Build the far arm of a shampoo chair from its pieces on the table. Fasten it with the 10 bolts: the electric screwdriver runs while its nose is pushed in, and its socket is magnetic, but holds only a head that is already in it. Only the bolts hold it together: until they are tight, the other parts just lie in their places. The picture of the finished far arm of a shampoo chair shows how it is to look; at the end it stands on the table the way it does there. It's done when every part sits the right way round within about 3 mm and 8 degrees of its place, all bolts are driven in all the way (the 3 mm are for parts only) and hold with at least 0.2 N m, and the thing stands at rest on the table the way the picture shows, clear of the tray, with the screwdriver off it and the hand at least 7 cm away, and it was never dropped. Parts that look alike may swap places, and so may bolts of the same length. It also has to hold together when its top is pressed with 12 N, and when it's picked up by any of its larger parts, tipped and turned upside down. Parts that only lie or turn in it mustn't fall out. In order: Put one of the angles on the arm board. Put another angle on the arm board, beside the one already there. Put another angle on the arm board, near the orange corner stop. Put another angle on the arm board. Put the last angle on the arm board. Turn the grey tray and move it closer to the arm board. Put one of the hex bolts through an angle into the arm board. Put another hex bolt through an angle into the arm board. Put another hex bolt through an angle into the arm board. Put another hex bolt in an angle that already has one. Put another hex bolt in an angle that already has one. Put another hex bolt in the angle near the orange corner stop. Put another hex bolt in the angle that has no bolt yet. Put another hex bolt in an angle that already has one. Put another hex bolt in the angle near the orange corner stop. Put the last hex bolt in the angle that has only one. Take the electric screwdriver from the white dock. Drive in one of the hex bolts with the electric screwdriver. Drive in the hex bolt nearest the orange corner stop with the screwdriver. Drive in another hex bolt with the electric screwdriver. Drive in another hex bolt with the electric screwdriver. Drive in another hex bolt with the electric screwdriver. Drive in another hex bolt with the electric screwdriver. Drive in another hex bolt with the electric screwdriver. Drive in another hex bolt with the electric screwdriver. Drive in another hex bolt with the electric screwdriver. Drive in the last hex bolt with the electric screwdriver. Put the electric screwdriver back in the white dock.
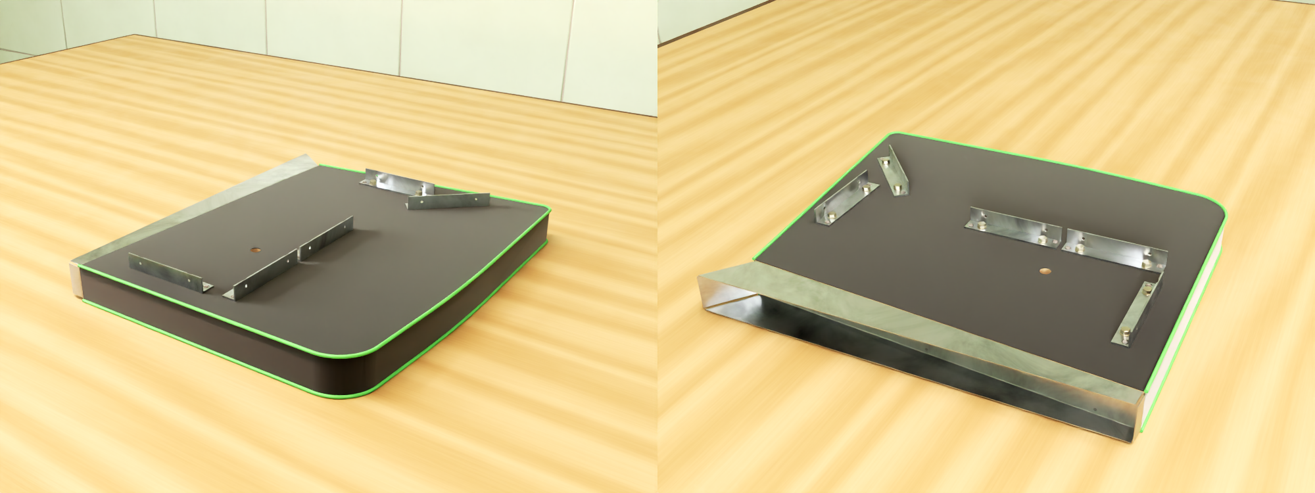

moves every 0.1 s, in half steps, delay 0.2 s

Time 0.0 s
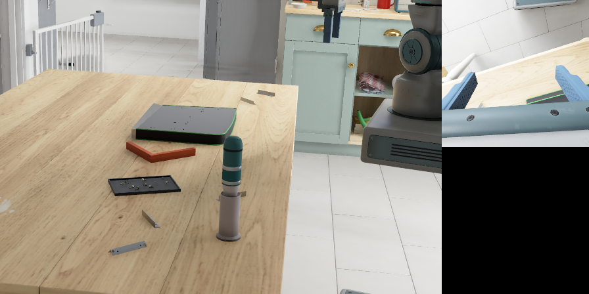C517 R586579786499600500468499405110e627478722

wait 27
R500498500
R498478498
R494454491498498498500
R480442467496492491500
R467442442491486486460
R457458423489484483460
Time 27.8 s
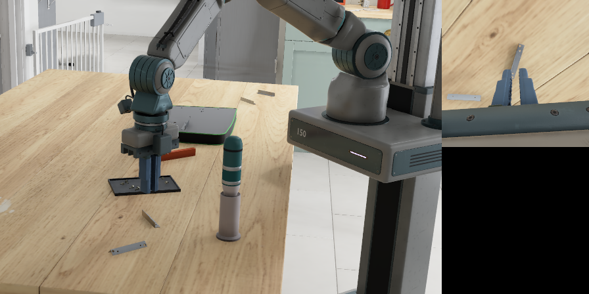C517 R471630594501600500567499574010e516525654

R492498527500504500500 B505500514
R490500529500504500500 B505500514
R489500530500506500500 B505500515
R489500532500506500500 B506500516
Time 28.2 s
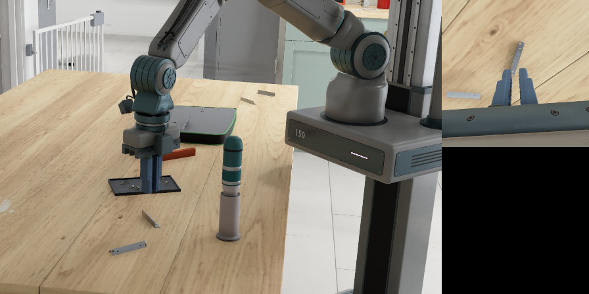C517 R472630593501600500567499575010e516523653

R489500534500506500500 B506500518
R486500536500506500500 B506500518
R486498538500506500500 B507500518
R485500542500508500500 B507500519
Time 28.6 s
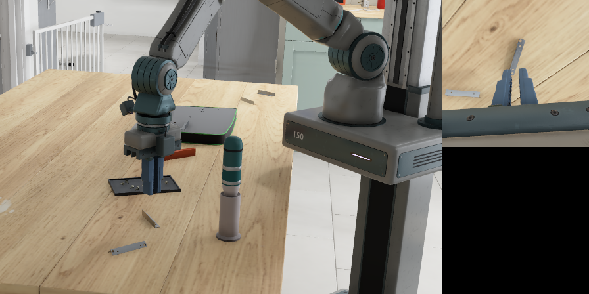C517 R473630593501600500566499575010e515521651

R483502541500508500500 B507500520
R485500544500508500500 B507500521
R485498544500508500500 B507500522
R482498545500508500500 B508500522
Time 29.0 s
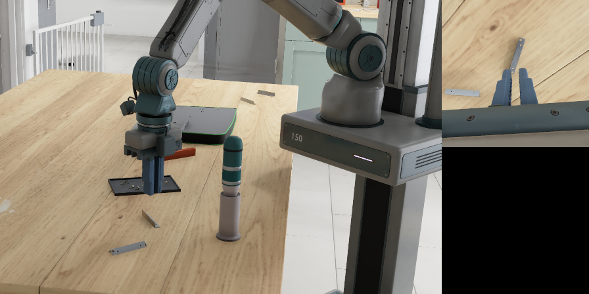C517 R473630592501600500566500575010e515519649

R482500547500508500500 B508500522
R479502549500508498500 B508500522
R481500549500508498500 B508500523
R479498551500510500500 B508500524
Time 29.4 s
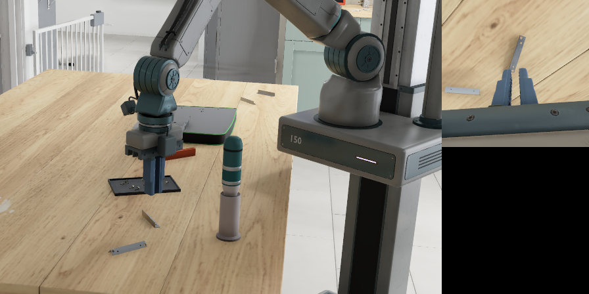C517 R474630592501600500566500576010e514517647

R481500551502510500500 B509500525
R481500551502508500500 B509500525
R479500551500508500500 B509500525
R478500555500510500500 B508500525
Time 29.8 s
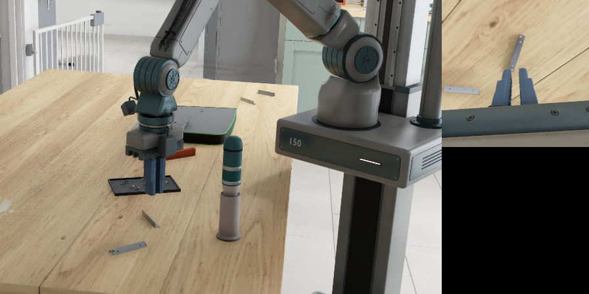C517 R474630591501600500565499576010e514515645

R476498556500510500500 B509500525
R478500555500510500500 B509500525
R476500554500510500500 B509500525
R478500557500510500500 B509500526
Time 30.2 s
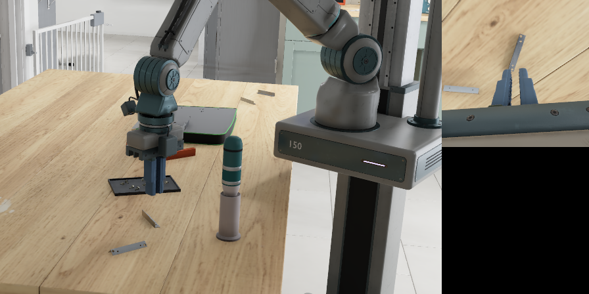C517 R474630591501600500565499576010e514513643

R478498555500510500500 B509500526
R478500555500510500500 B509500526
R476500556500510500500 B509500525
R476500556500510500500 B509500525
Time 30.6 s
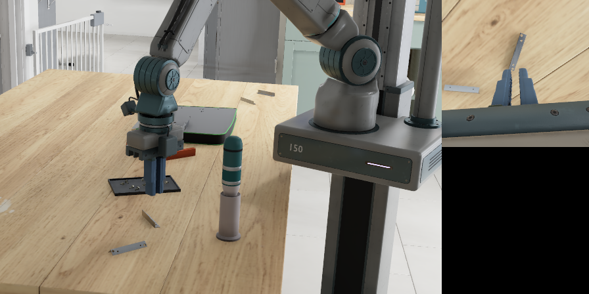C517 R474630591501600500565499576010e514511640

R478500555500510500500 B509500525
R479500553500510500500 B508500526
R476500554500510500500 B508500525
R478500555502510500500 B509500525
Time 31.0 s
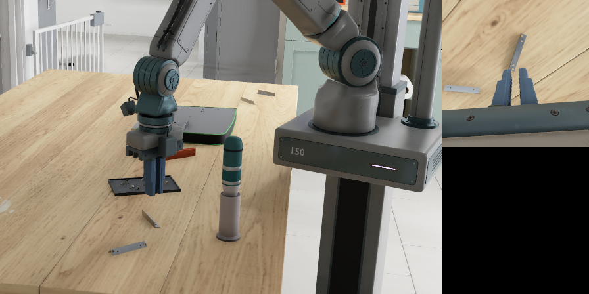C517 R474630591501600500565499576010e514509638

R476500554502510500500 B509500524
R477500552500510500500 B508500524
R479500553500510500500 B508500523
R479498551500508500500 B508500522
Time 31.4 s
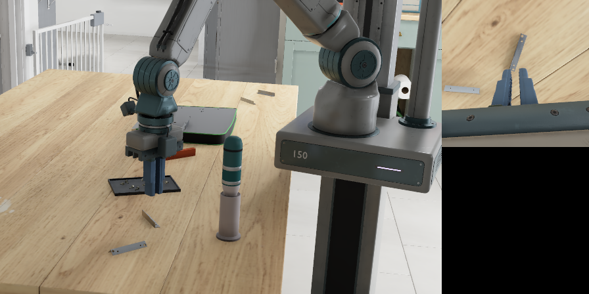C517 R474630591501600501565499576010e514508635

R478500548500508500500 B508500522
R479500551500510500500 B508500522
R481500549500510500500 B507500521
R480500545500508500500 B507500520
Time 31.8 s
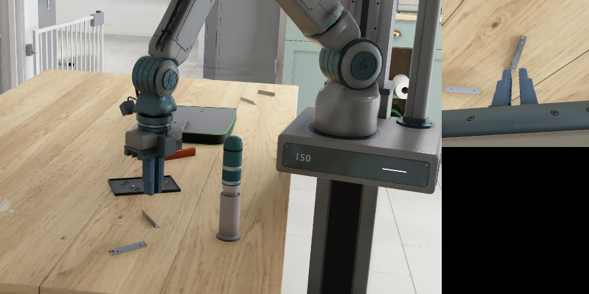C517 R473630591501600500565499576010e514506634

R480500545500508500500 B507500520
R481500543500508500500 B507500519
R483500541500508500500 B506500519
R483500541500508500500 B506500518
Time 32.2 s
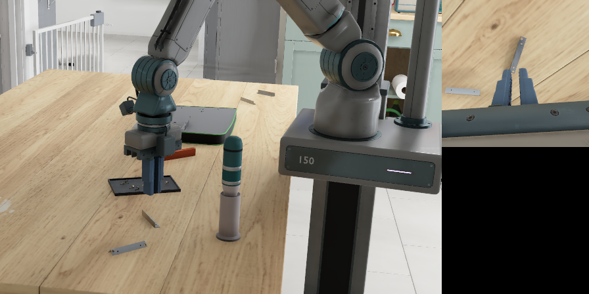C517 R473630592501600500565499576010e514505632

R483500539500506500500 B506500517
R484500537500506500500 B506500515
R484498536500506500500 B505500515
R485498534500508500500 B505500514
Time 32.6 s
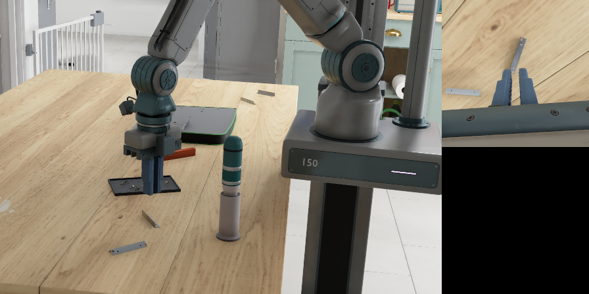C517 R473630592501600500565500576010e515505630

R487500532 B505500514
R488502530502506500500 B505500512
R488500528502506500500 B504500511
R488500526500506500500 B503500510
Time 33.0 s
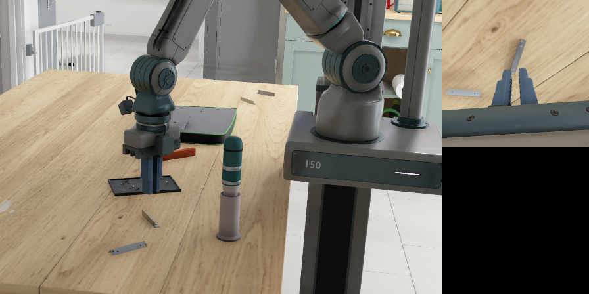C517 R472630593501600500566499575010e515504630

R489500524 B503500510
R492500521500504500500 B503500509
R492500519 B503500507
R492500517500504500500 B502500506
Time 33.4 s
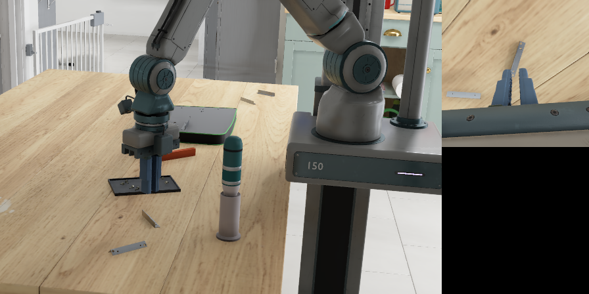C517 R472630593501600500566499575010e515504629

R493500515 B502500505
R493500513500502500500 B502500504
R496500509500502500500 B501500503
R496500507500502500500 B500500502
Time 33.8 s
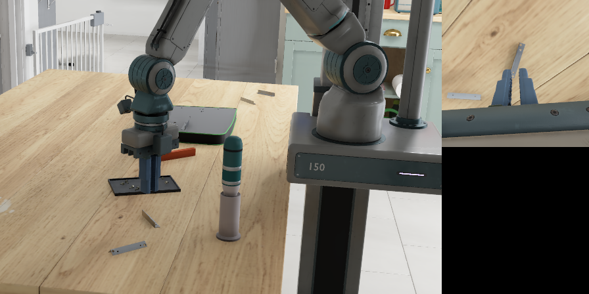C517 R471630594501600500567499574010e515504628

R496498509500502500500
R495498515500502500500 B502500500
R496500520500502500500 B505500500
R497500522 B508500500
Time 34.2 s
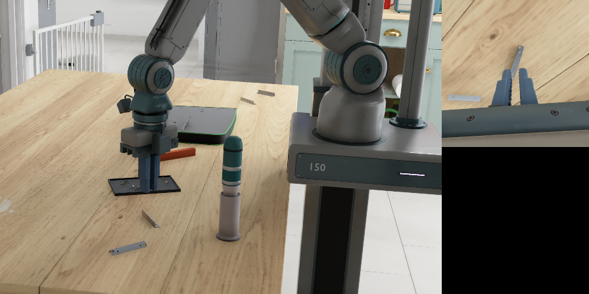C517 R471630595501600500568499574010e515504629

R499500522 B510500500
R503500523 B512500500
R503500523 B513500500
R503500523 B512500500
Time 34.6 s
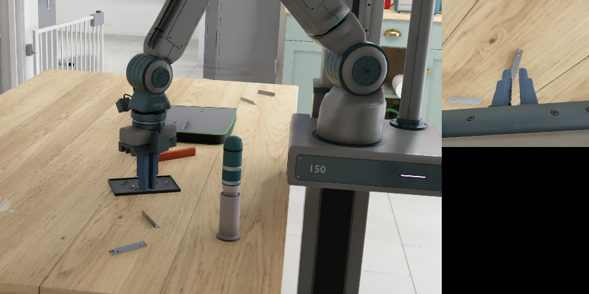C517 R470630597501600500568499573010e515503628

R502500521 B510500500
R501500515 B507500500
R500500508 B504500500
hold
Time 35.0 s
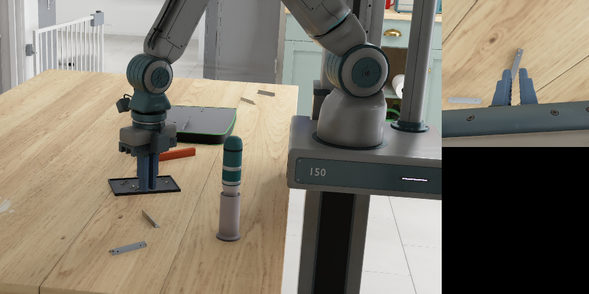C517 R470630596501600500568499573010e515502626

hold
hold
hold
hold
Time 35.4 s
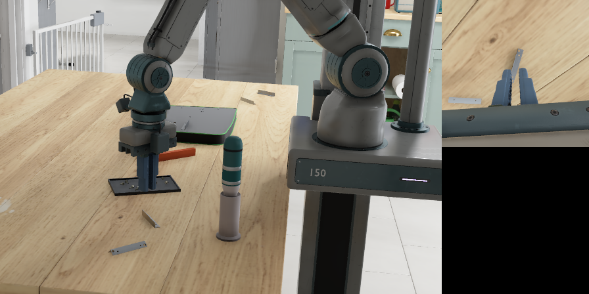C517 R470630596501600500568499573010e515502625

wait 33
R500500500500502500500
R500498500500508500500
R502500500500514500530
R504506499500522500500
R504514499500526500500
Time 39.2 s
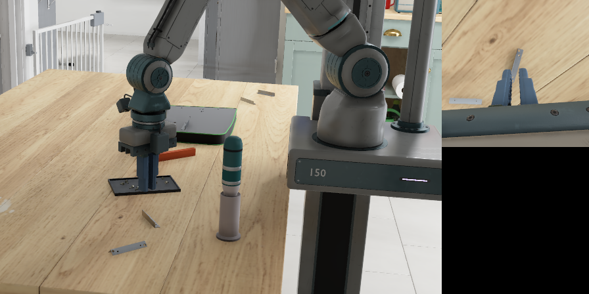C517 R470630596501600500570499572010e515502625

R504520499500528500500
R504522499500528500500
R504524499500528500500
R504522499500526500500
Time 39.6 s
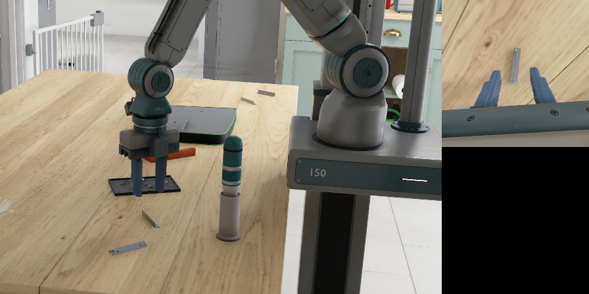C517 R471633596501600500582499558040e515503623

R502516500500516500500
R502508500500508500500
hold
hold
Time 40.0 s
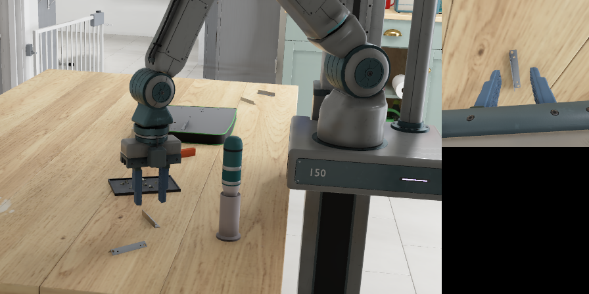C517 R472637596501600500590499543040e513505619

R500500500
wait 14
R499506496500498500472
R497518485500494500500
R496528481500492500500
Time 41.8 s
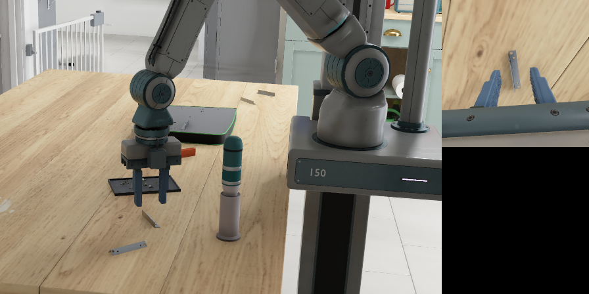C517 R472638596501600500591499542040e513505619

R497530487
R499522496
R500514500
R500506500500500500488
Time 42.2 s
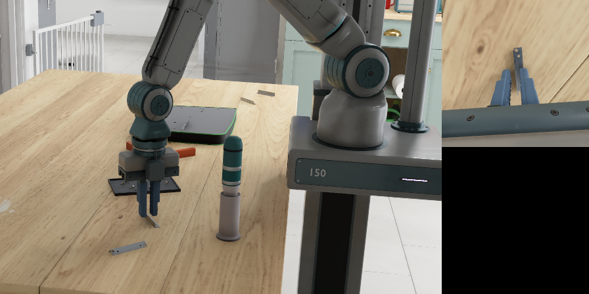C517 R471643593501600500589499545012e510509617

hold
hold
R500502500
hold
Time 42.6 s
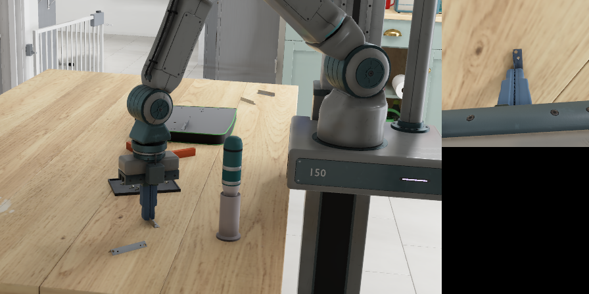C517 R471644593501600500589499545000e509510616

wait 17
R500500502
R501490506500504500500
R499478512500510500500
R501472525498522498500
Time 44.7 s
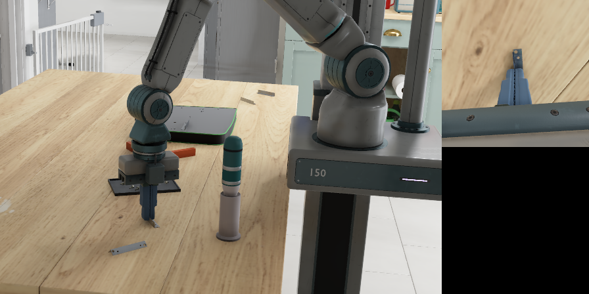C517 R471644593501600500589499545000e509510616

R503476535495532497500
R502478547495536495500
R503480554495536495500
R504482558495536495500
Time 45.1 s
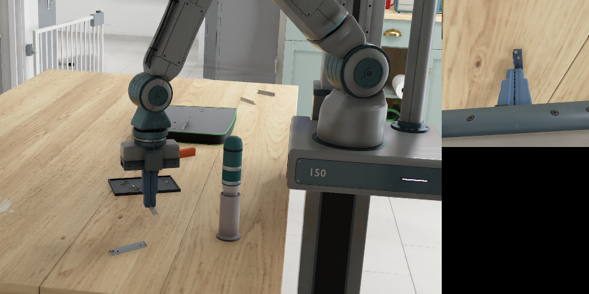C517 R472640598502600498595499531000e511507621

R503482564497536495500
R502484566497538493500
R504486566497538493500
R506488569497536493500
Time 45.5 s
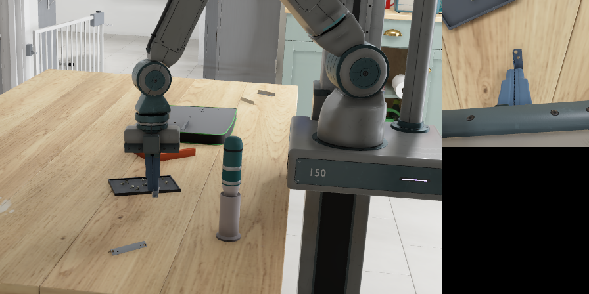C517 R473635613505600493600495501000e513503630

R506490571497536493500
R505490573497536493500
R503490572499536494500
R503488572499536494500
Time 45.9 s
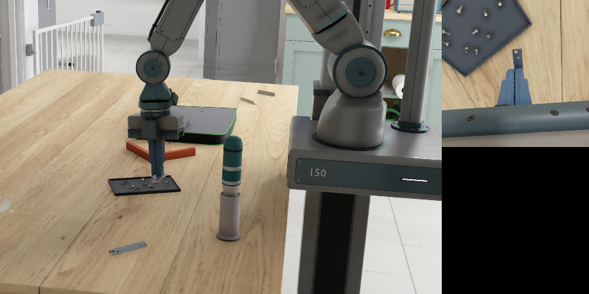C517 R474633627507599489596490474000e515500640

R505488573499538494500
R505488575501538494500
R505490573502536492500
R505492573502536492500
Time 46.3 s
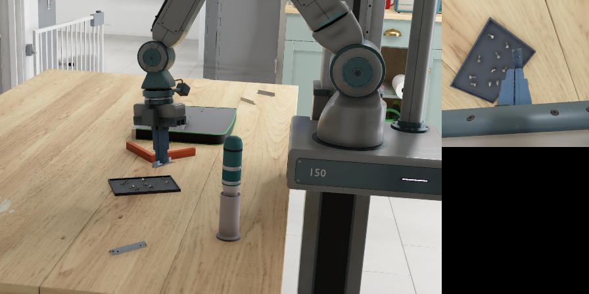C517 R475630643508599486584486448000e517499647

R507494575501536494500
R507492573501536494500
R507492571502536492500
R507494573504536493500
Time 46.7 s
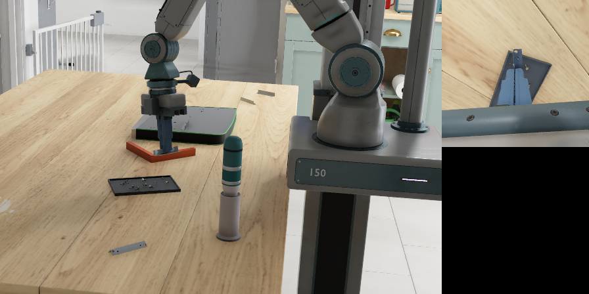C517 R476629657509598485569483430000e519499653

R509494575503538495500
R511494574503538495500
R509494571503536495500
R506494569503536495500
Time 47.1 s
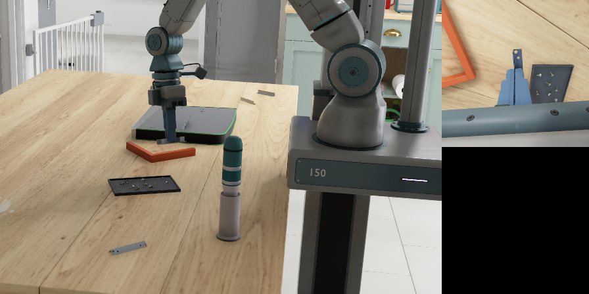C517 R479627675509598484543481412000e519500658

R506494569505536495500
R506496569505536495500
R508496567505536495500e499512526
R508498567505536495500
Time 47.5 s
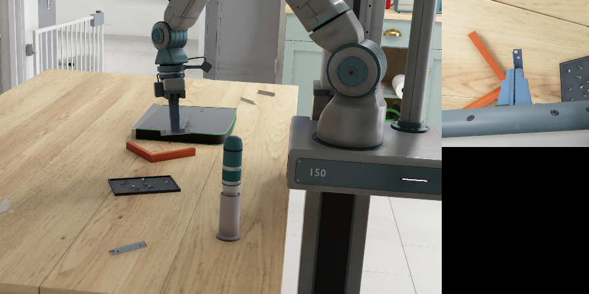C517 R480625689509598484517483403000e519501663

R508496567505538495500
R506498567505538495500
R508498567505536497500
R509500565505536497500
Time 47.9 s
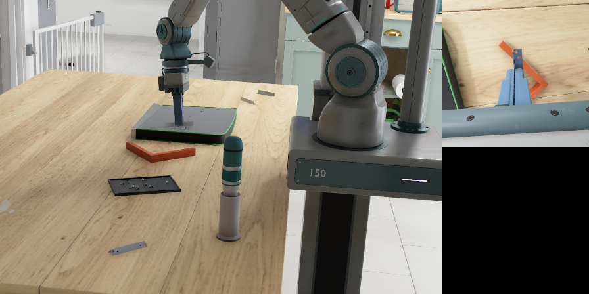C517 R482625703509599485488486402000e518504668

R509500563507536497500
R508502561507536497500
R508500561507536497500
R508498561507538497500
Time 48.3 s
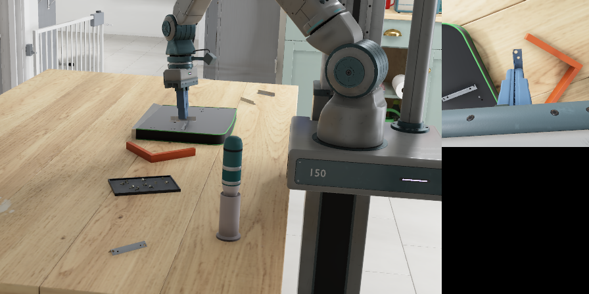C517 R483625717507599487462491408000e516508672

R506500559506538499500
R506500557506536499500
R507500555506536499500
R507500553506536499500
